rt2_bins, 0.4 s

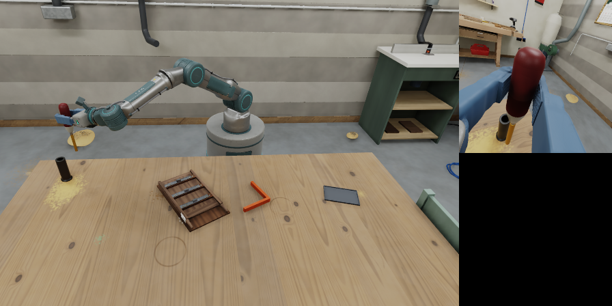R 368 -750 1083, -50 -85 -17, -86 51 -1, 32. Base. Camera 1517 -267 1654, -82 13 -56, 13 99 3

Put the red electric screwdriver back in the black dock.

0 128 128 128 128 128 128 189 127 67 128
